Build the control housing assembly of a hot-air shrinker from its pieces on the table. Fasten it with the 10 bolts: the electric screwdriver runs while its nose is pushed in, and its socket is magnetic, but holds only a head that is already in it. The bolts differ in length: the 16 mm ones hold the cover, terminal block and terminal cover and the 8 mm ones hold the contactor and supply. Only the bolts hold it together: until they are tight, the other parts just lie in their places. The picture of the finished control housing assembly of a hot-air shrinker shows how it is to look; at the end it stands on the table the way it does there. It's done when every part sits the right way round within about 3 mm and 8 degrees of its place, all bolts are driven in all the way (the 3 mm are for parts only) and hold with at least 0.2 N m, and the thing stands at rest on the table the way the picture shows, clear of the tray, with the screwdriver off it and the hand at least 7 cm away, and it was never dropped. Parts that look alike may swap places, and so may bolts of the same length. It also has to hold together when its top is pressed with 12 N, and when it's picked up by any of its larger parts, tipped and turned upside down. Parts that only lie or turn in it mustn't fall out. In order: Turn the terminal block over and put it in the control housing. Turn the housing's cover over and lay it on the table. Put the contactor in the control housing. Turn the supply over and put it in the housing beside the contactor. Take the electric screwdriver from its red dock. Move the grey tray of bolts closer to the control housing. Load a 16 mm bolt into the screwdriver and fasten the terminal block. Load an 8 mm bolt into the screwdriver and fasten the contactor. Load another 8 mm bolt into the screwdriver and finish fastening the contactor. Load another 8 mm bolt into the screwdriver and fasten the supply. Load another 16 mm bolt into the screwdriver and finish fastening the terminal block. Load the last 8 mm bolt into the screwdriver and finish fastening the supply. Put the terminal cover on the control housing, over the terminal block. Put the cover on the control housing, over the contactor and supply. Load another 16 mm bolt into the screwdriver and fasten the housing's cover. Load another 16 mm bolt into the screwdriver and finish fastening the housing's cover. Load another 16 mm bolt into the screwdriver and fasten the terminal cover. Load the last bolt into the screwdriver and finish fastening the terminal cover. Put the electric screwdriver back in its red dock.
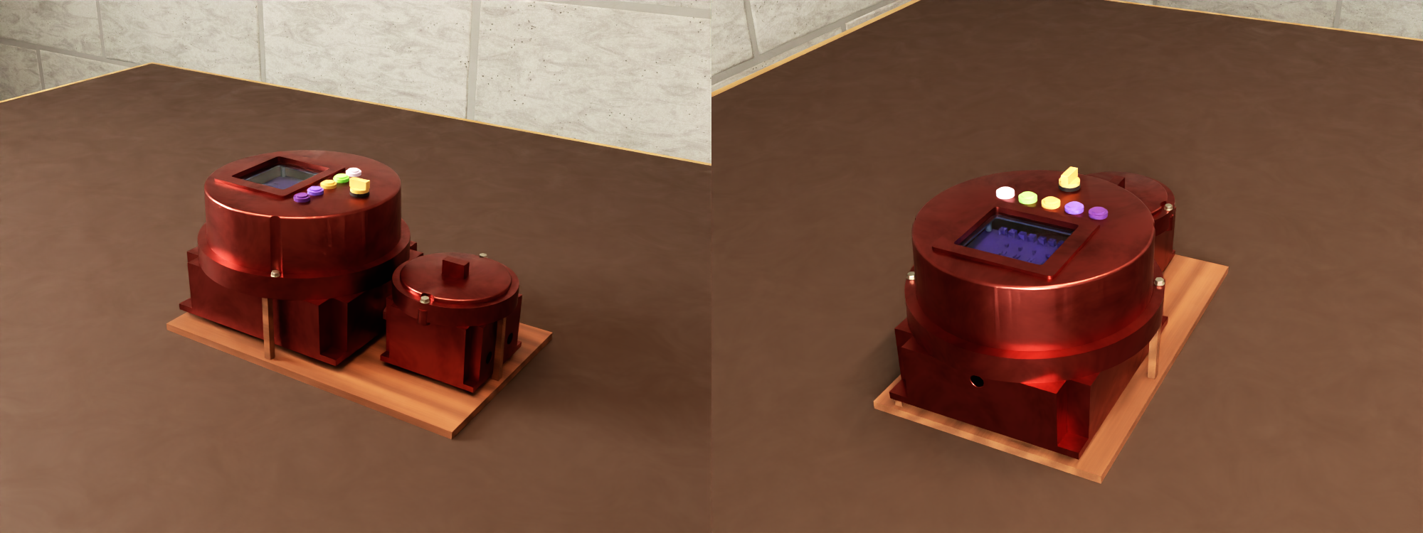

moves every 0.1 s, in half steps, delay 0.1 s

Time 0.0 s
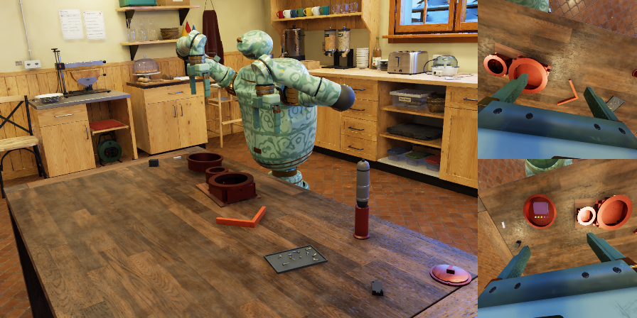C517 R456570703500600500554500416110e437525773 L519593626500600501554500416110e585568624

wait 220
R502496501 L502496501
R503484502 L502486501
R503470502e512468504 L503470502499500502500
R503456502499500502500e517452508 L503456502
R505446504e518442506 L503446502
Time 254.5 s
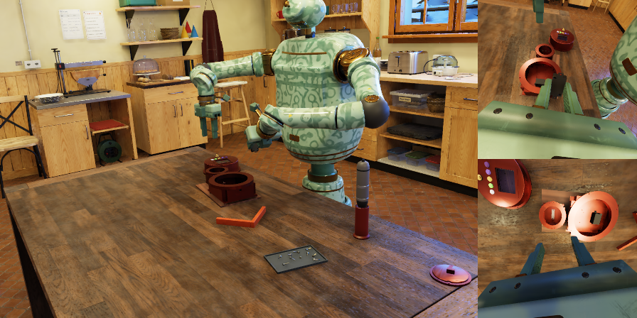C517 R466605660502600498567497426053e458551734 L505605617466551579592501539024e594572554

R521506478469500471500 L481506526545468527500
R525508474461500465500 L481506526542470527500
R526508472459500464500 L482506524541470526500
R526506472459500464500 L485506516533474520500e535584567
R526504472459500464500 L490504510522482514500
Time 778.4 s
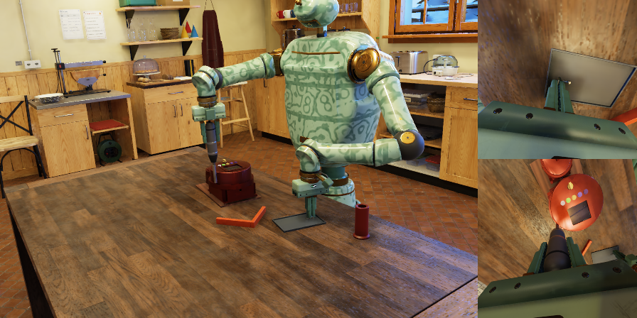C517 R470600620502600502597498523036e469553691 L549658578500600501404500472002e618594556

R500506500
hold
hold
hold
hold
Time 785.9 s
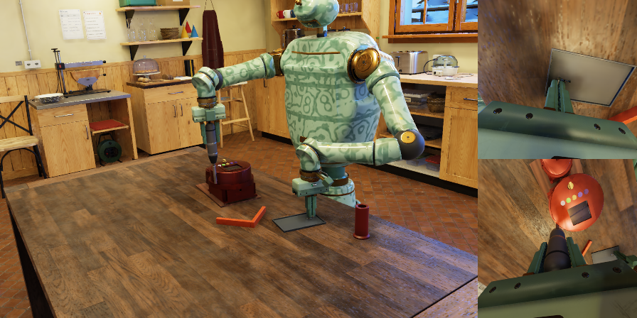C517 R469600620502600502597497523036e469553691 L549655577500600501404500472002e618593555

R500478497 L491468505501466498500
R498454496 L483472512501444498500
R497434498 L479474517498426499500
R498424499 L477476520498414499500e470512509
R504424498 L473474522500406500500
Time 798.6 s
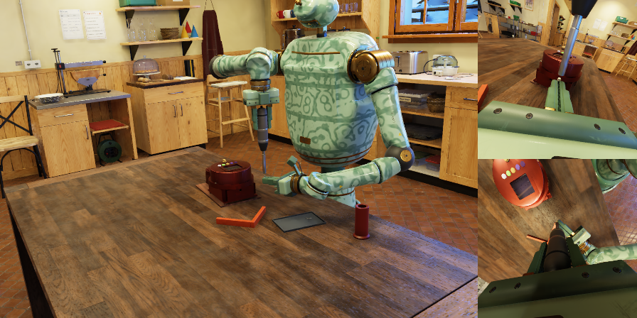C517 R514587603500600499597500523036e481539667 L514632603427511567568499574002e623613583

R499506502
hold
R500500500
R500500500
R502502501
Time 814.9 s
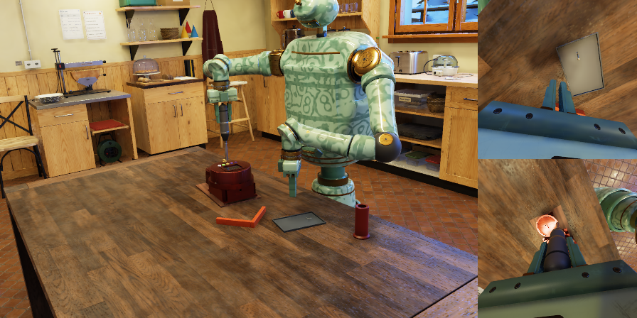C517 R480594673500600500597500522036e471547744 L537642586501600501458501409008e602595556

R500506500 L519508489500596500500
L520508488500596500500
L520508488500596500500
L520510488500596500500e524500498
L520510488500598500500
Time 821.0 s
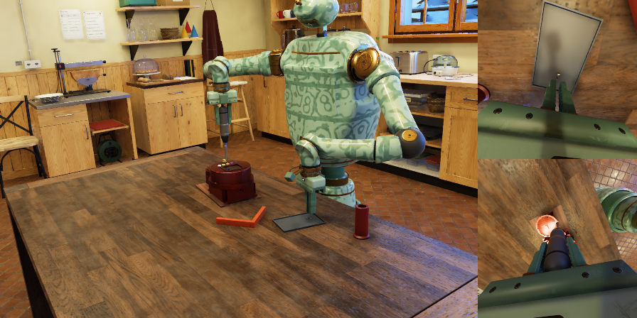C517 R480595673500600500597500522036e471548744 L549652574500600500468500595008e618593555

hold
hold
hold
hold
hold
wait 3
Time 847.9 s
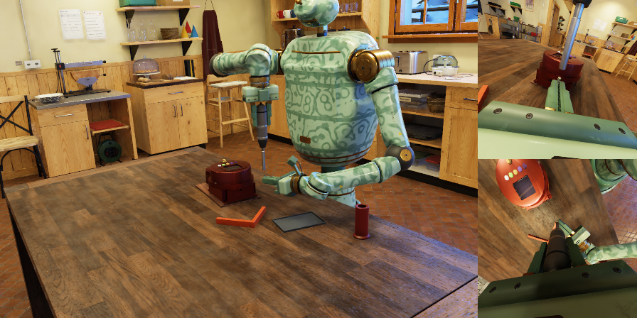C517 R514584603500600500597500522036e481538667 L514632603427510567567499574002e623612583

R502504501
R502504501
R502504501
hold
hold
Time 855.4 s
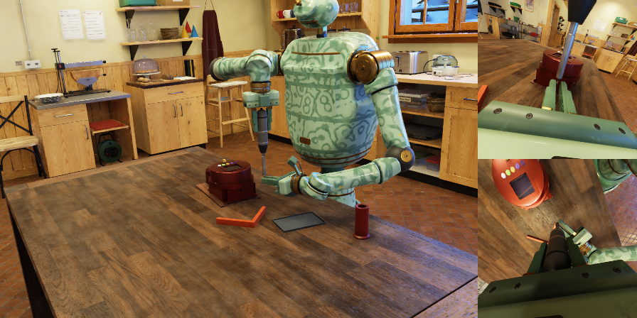C517 R514588603500600500597500523036e481541667 L514632603427510567568499574008e623613583

R494456508 L530492475e524490496
R485442519 L544478463
R466452540 L552468457
R445478561 L553464455500500500500
R432492574 L541468461
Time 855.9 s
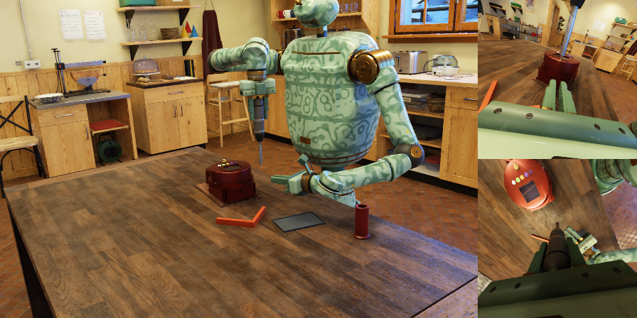C517 R509578608499600499597501523036e476533676 L524628594426510567567500574008e633607578

R431496578 L525476474
R433496577e464512586 L514486488
R433494577
R431494578 L501498498
R430494580
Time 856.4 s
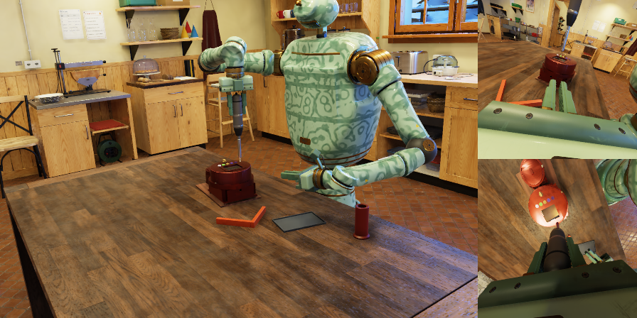C517 R490577629500600499597500523036e467535699 L529623589426510567567499574008e637605575

R434496581
R436496579
R436496579e499516586
R433496580
R434500578
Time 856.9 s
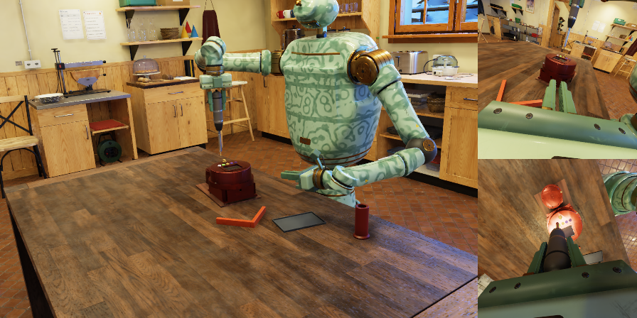C517 R472576650500600499597500523036e465538722 L529623589426510567567499574008e637605576

R437502575
R451522556
R474550530
R490566513
R499562502
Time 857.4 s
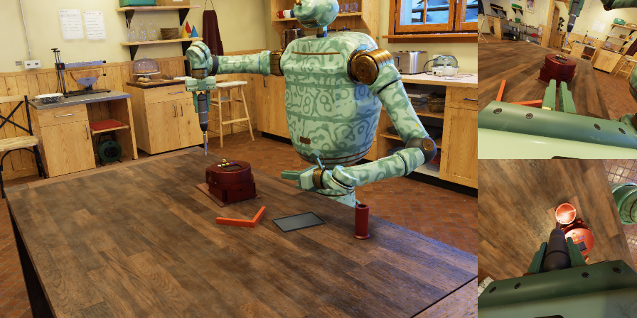C517 R460584664500600499597500523036e468545734 L529623589426510567567499574008e637605576

R502546501
R502528501
R500516500
R501512498
hold
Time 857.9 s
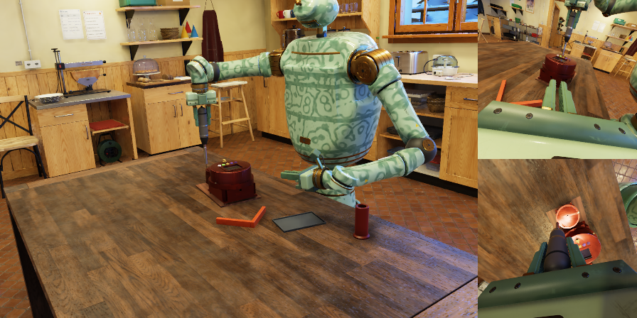C517 R460594664500600500597501523036e468550735 L529623589426510567567499574008e637605576

R502500501
hold
hold
hold
hold
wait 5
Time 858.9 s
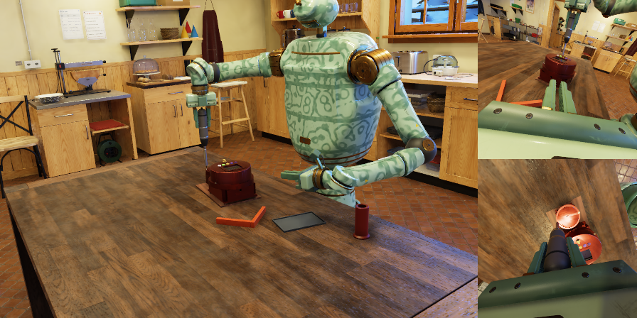C517 R460595664500600500597500523036e468551735 L529623589426510567567499574008e637605576

hold
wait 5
R503500500
R503502500
R503504500
R502502501
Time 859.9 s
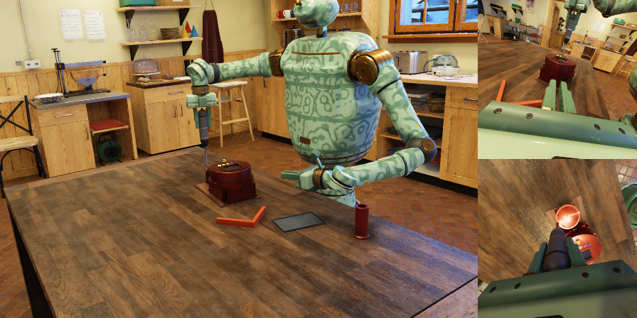C517 R460596663500600500597500523036e468551735 L529623589426510567567499574008e637605576

R502500501
R502500501
R502502501
hold
R500500500e501510498
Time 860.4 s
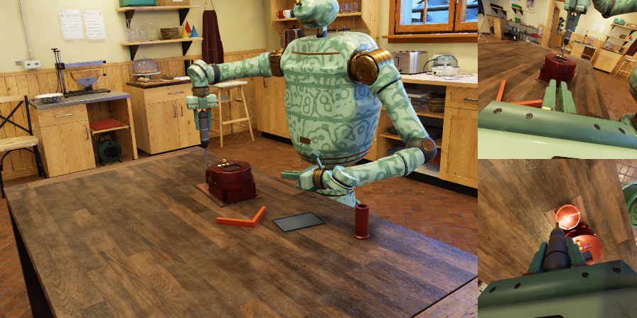C517 R460597664500600500597501523036e468552735 L529623589426510567567499574008e637605576

R500500500
R500502500
R501502498
R503504500
R502504501
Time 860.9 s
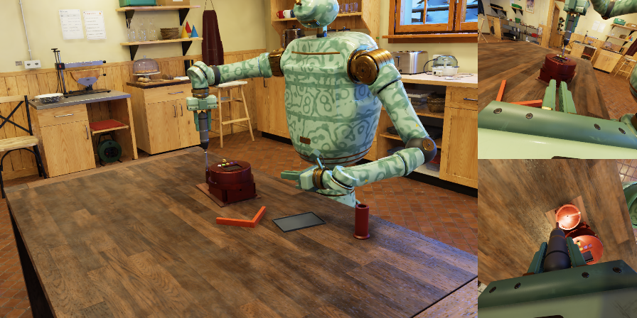C517 R460599663500600500597500523036e469554735 L529623589426510567567499574008e636605576

hold
R502498501
hold
hold
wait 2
R500504500
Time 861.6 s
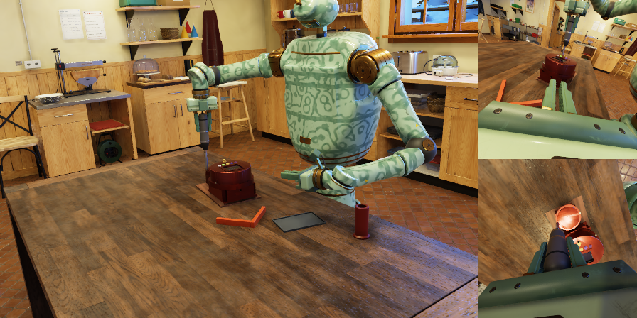C517 R460599663499600500597501523036e469554735 L529623589426510567567499574008e636605576

R500510500
hold
hold
R501504498
R503504500
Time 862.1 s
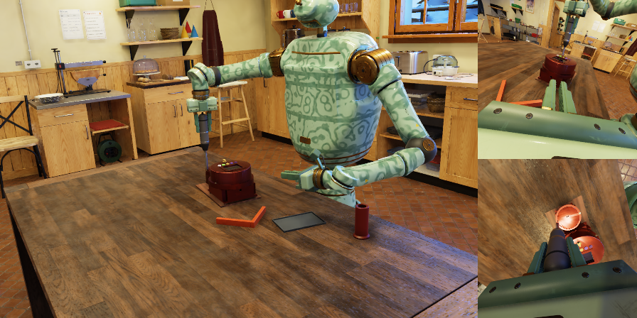C517 R460600663500600500597500523036e469554735 L529623589426510567567499574008e636605576

hold
hold
R502504501
R500504503
hold
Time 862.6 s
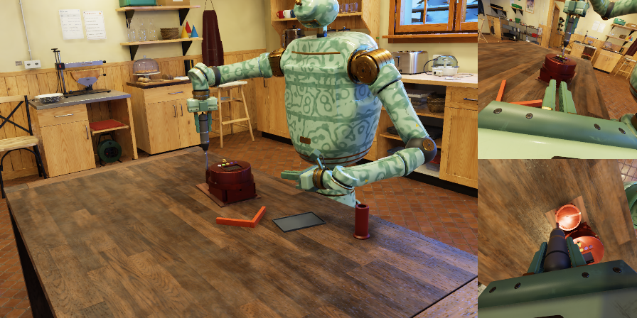C517 R460600663499600500597501523036e469554735 L529623589426510567567499574008e636605576

hold
hold
R503506500
hold
hold
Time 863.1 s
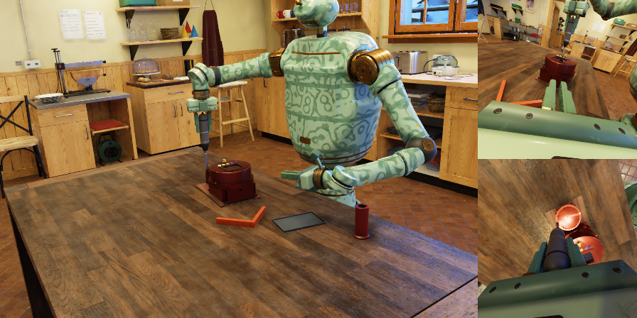C517 R460600663499600500597501523036e469554735 L529623589426510567567499574008e636605576

R500504500
hold
hold
hold
R502506501
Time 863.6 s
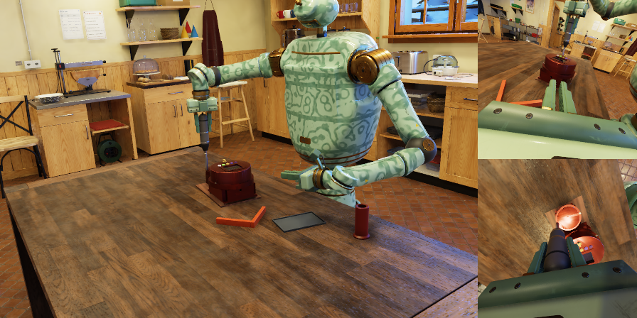C517 R460600663499600500597501523036e469554735 L529623589426510567567499574008e636605576

hold
R503506500
hold
R502504501
hold
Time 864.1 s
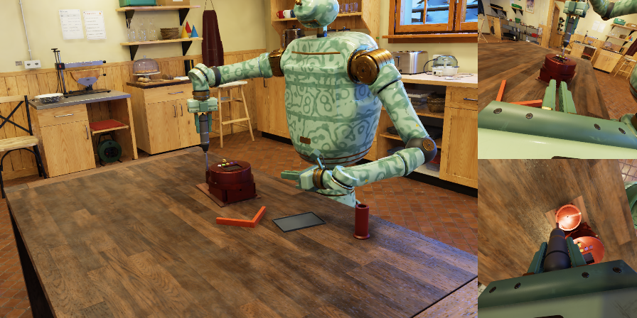C517 R460600663499600500597501523036e469555735 L529623589426510567567499574008e636605576

R500504503
hold
R499506502
hold
R500504500
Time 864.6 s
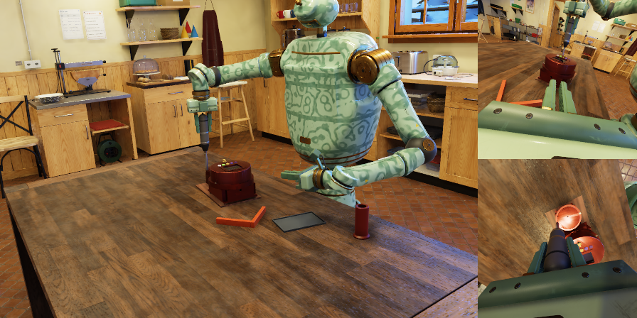C517 R460601664500600499597501523036e469555735 L529623589426510567567499574008e636605576

R501504498
R503504500
hold
hold
hold
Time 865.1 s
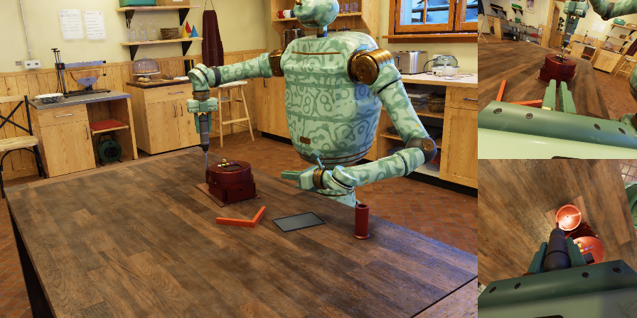C517 R460601663499600500597501523036e469555735 L529623589426510567567499574008e636605576

hold
hold
hold
R502504501
R502508501
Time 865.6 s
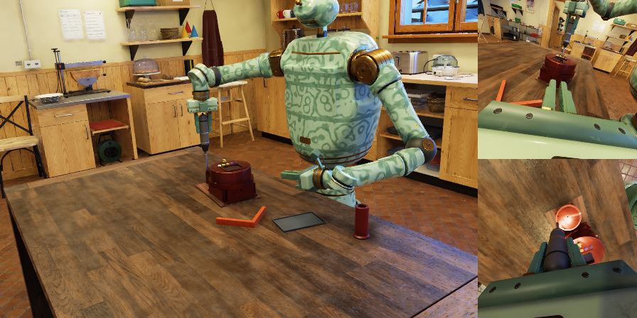C517 R460601663499600500597501523036e469555735 L529623589426510567567499574008e636605576

hold
R500506500
R500506500
hold
hold
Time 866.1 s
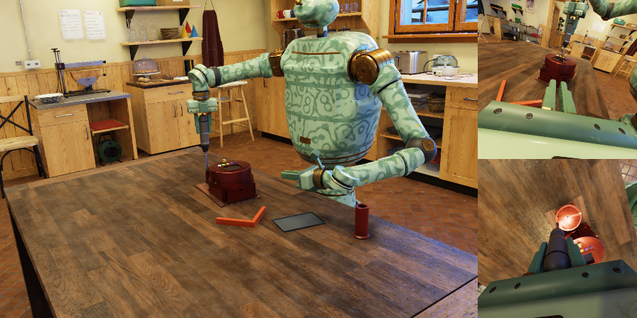C517 R460601663499600500597501523036e469555735 L529623589426510567567499574008e636605576

R500506500
hold
hold
R503508500
hold
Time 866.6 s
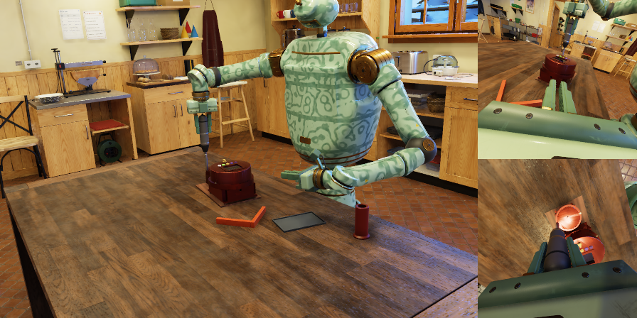C517 R460601663500600500597500523036e469555735 L529623589426510567567499574008e636605576

hold
hold
hold
hold
hold
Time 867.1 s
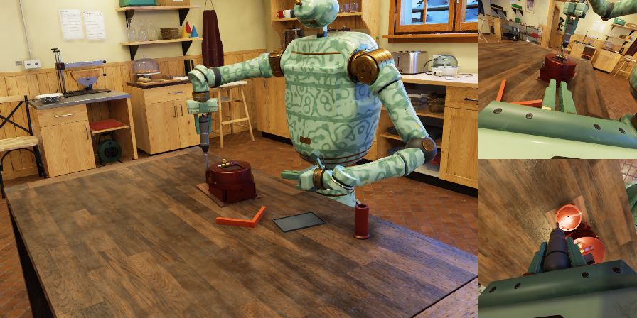C517 R460601663499600500597501523036e469555735 L529623589426510567567499574008e636605576

R500506500
hold
hold
hold
hold
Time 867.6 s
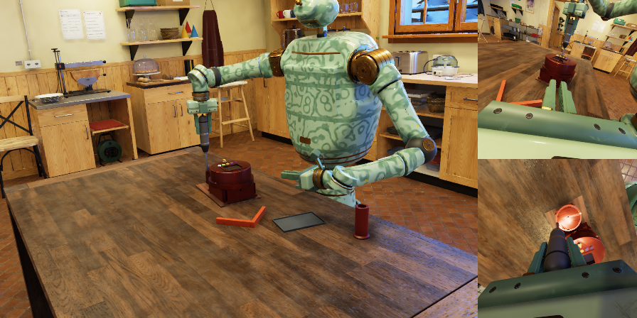C517 R460602663500600500597500523036e469555735 L529623589426510567567499574008e636605576

hold
hold
hold
hold
hold
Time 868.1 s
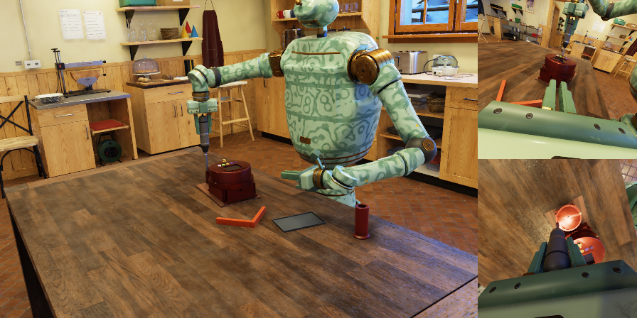C517 R460602663500600500597500523036e469555735 L529623589426510567567499574008e636605576

hold
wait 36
R502502501 L502496497495502496500
R502494501 L510492490489508491500
R500488500 L519486479479516484500
R500482500 L527482468470524477500
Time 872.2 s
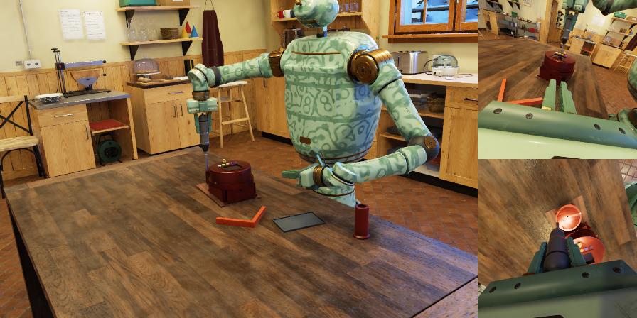C517 R460601664500600500597500523036e469555735 L531622586432521570572501570008e637600569

R503458500 L534476460464528472500
R504436501 L537474455461530469500e481422420
R508420496 L538474451457530471500
R513412490 L541472448455530473500
R539434472 L542470446453530476500
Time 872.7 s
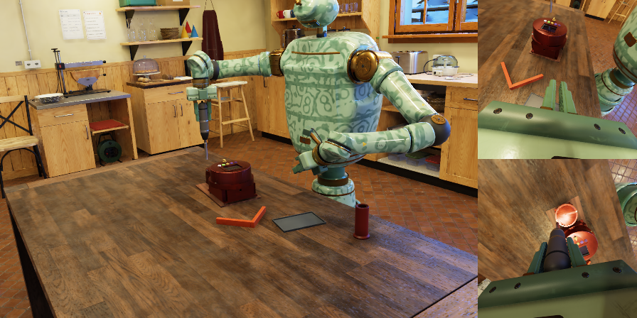C517 R461584663500600500597500523036e467544733 L540615574462562569588502547008e633579549

R568468452 L540468445453530479500
R587492441 L537470445452530480500
R591498439 L535470446451532485500
R588500442e495494428 L533470447450532486500
R588498442 L533466445449532488500
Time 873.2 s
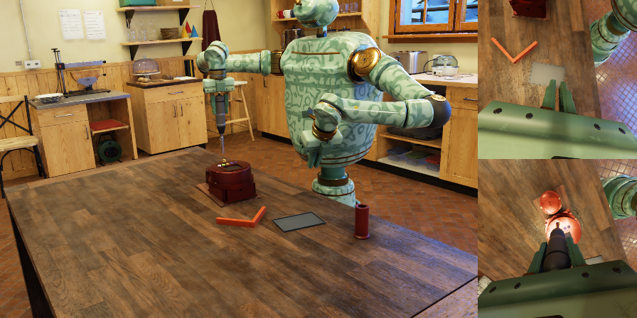C517 R483581648499600500597501523036e465539717 L550607559490591539598502520008e628565541

R587498444 L530464445451530492500e493474489
R588498442 L529464447451530495500
R588498442 L523472457461524495500
R588498442 L515480471472516496500
R588498442e527492410 L508490486486510499500
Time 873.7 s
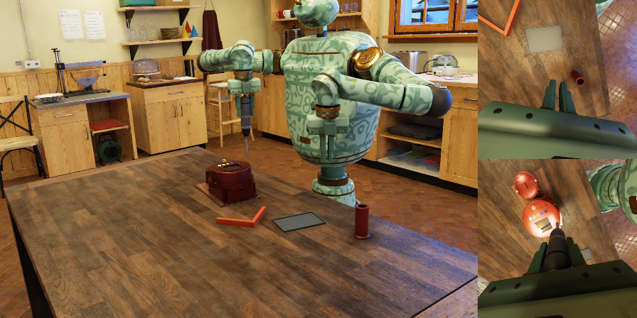C517 R506581632499600500597501523036e468534693 L557599547500600503600500497008e627559539

R585498442 L504496495
R585500440498498499500
R586500438
R579508445e546504422
R566522455
